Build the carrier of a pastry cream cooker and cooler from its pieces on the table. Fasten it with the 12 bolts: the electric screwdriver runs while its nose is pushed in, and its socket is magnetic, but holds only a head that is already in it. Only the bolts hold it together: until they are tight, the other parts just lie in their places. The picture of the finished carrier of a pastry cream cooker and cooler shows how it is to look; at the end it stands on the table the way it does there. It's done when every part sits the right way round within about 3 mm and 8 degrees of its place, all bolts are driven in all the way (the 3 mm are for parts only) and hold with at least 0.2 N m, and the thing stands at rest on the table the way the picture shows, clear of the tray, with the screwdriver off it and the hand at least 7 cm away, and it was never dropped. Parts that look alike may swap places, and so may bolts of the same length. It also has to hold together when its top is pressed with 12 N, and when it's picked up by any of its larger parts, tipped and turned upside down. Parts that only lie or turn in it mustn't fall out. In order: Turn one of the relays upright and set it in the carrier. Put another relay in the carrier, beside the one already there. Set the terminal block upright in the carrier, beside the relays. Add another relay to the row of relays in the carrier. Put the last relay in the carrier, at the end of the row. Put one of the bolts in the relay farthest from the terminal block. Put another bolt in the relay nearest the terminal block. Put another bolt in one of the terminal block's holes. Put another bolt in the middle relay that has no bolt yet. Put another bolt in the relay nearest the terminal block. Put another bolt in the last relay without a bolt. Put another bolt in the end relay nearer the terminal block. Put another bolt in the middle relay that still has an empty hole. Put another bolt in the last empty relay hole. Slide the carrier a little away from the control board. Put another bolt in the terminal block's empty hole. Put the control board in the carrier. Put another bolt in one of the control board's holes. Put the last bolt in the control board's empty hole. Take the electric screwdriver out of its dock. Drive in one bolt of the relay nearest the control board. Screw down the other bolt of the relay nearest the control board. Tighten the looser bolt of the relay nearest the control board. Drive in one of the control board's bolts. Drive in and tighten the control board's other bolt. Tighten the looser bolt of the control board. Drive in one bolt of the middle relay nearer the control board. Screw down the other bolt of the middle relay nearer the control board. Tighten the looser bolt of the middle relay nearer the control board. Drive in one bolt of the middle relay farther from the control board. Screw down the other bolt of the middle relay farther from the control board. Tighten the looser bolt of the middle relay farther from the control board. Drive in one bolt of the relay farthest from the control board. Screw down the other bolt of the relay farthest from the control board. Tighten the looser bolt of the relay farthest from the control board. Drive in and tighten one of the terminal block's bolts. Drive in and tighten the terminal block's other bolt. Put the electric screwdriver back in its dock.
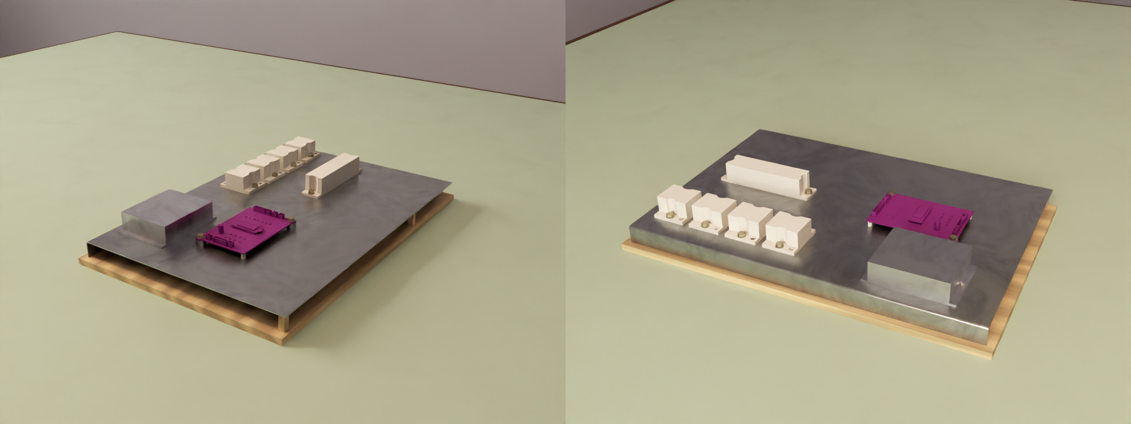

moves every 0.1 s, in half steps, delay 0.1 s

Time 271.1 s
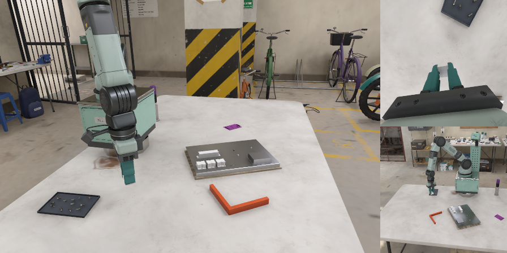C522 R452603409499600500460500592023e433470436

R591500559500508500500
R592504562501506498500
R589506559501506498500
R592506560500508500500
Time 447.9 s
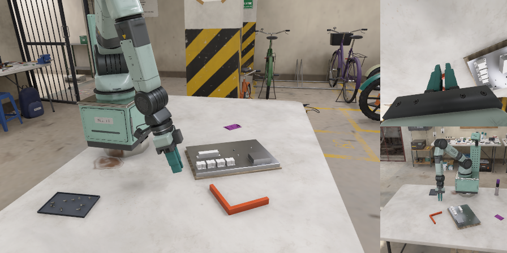C522 R481608425530595493518502598012e443473436

R409500447498532482500
R408502451500532485500
R408504455499532487500
R407506459494532487500
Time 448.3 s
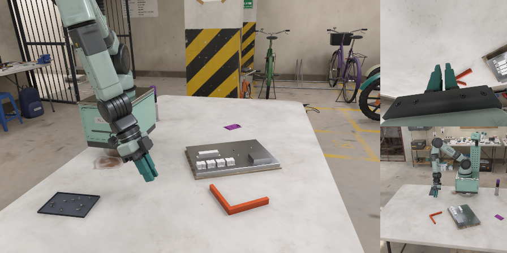C522 R462608414540590484540499592012e418476430

R406508461493532484500
R409510468493532484500
R409510475489532485500
R405508480486530486500
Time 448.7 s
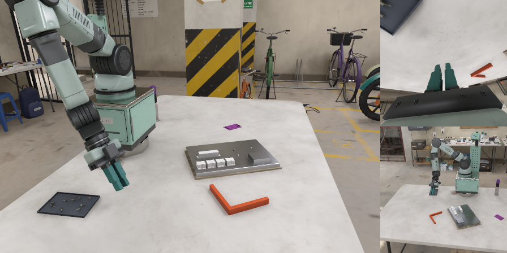C522 R442610406544585471560496580012e395481430

R402508487484530485500e395536532
R405508497481528484500
R406508504478528485500
R412506506479526487500
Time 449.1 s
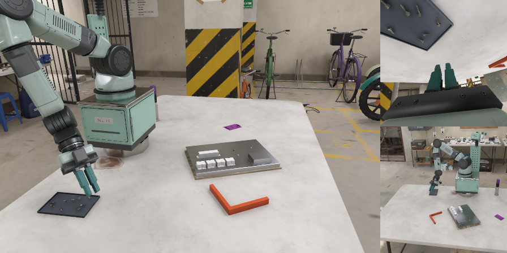C522 R422611403545575452576497565012e374489437

R417506508480522490500
R430508509482518491500
R445510508484516492500
R457518505489512496500
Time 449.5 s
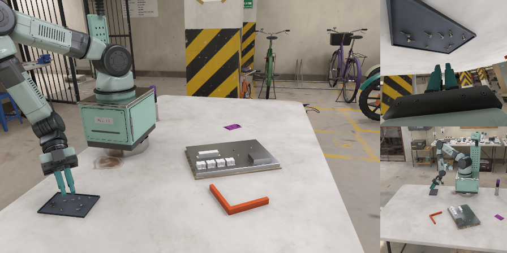C522 R405613405541563434585499552012e357498446

R471524502493508497500
R485522500
R496516500
hold
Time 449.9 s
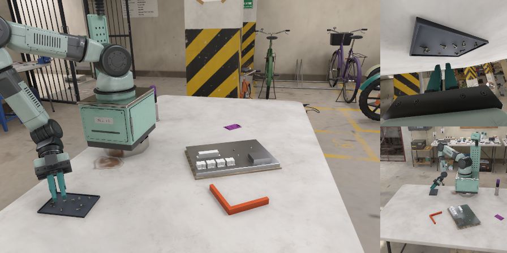C522 R399617406539558428588499547012e351505449

hold
hold
hold
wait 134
R501504498
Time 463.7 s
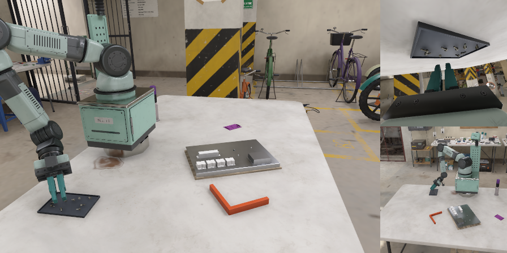C522 R398618406538558428588499547012e351506449

R499510497
R499516497
R499522497
R500524496
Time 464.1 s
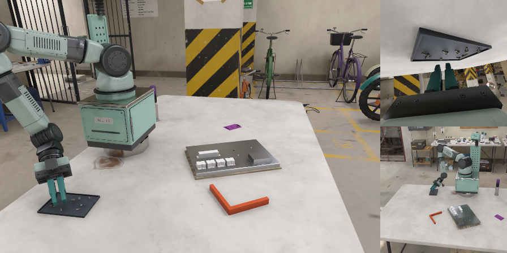C522 R398621405539558428588499547012e351508448

R501518498
R500510500
R500506500
R500502500500500500496
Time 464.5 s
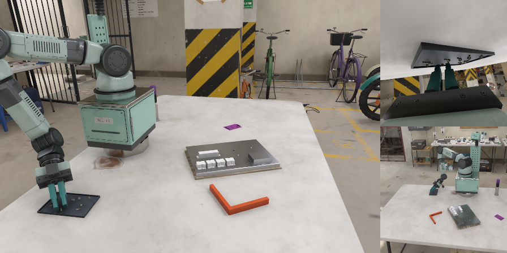C522 R398624405539558428588499547012e350512447

hold
hold
R500500500500500500497
hold
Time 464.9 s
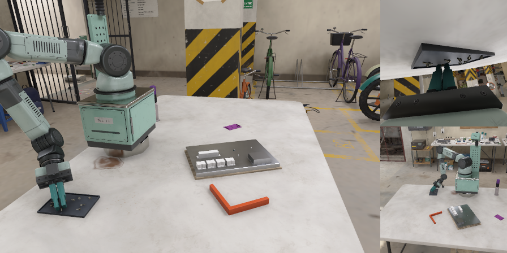C522 R398624405539558428588499547006e350512447

hold
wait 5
Re548490448
hold
hold
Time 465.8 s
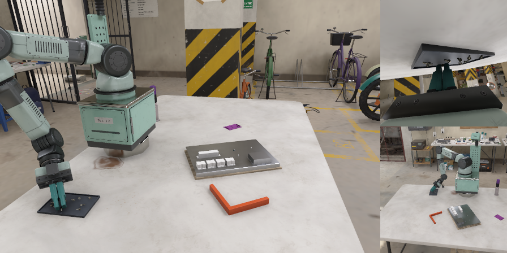C522 R398624405539558428588499547006e354512443

hold
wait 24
R500496500
R500488500
R503478497500498500500
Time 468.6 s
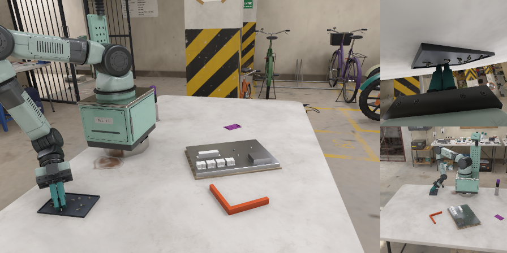C522 R398624405539558428588499547006e356511440

R510468495503496503500
R527468498507488505500
R541476499510482506500
R552480499513476510500
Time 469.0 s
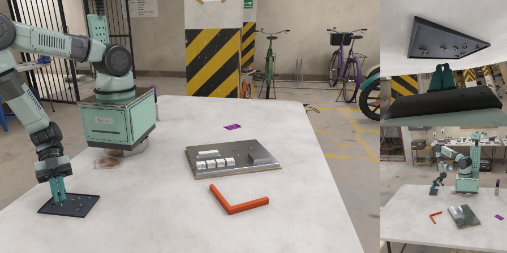C522 R401618404540560431587500550006e360503440

R556482499516472513500
R557484497516472515500
R556486494513472516500
R558486495513472516500
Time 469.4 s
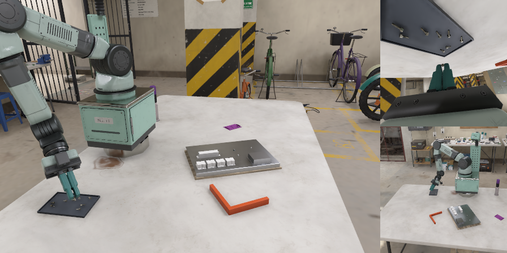C522 R412614404546571446576501565006e372492435

R558486495513472516500
R558488499510470517500
R559488502509470516500
R561486505508470518500
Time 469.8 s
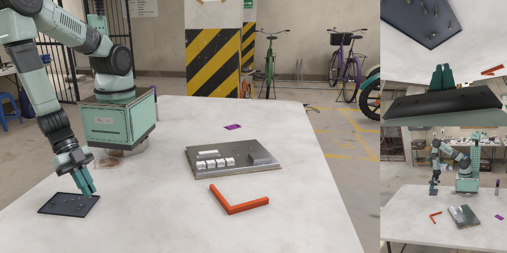C522 R424611403546580463560503580006e386484433

R558488510506472517500
R559490515504470517500
R560490517504470517500
R563492521502470516500
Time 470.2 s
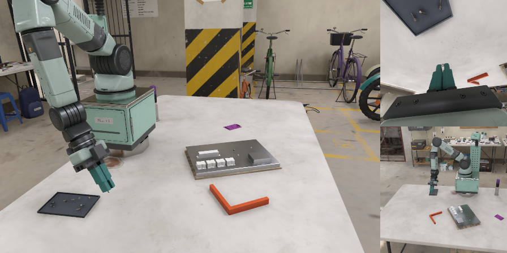C522 R437609405542588476540505591006e399478432

R564494523500468515500
R560496528500468515500
R559496530499468514500
R558496532497468514500
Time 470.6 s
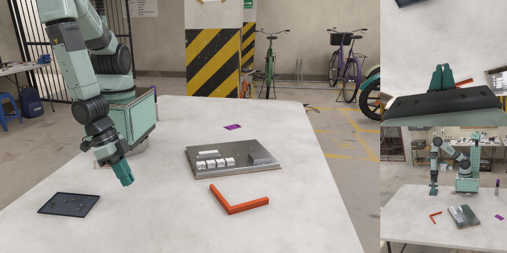C522 R450607410536592486517508598006e413474432

R562498533495468513500
R561500535495468513500
R564500538494468510500
R562502539494468510500
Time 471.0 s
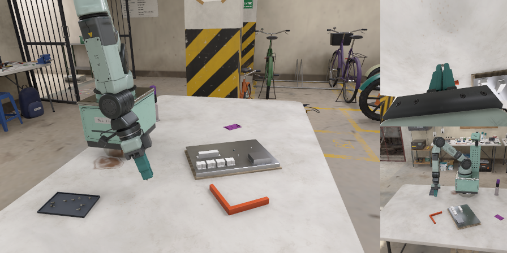C522 R464607417529595491492512599006e432471435

R562502539494466510500
R558502538494466510500
R557502542494466510500
R551500540493466512500
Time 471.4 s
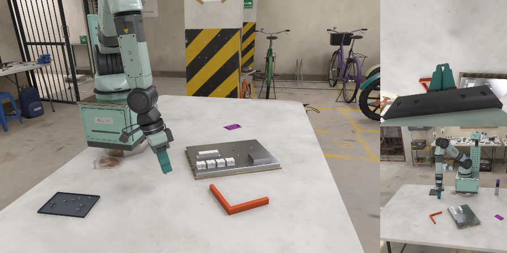C522 R477607426523597493467515593006e451470442

R549500539491464512500
R545502537491464512500
R547504540492466510500
R542506540493466512500
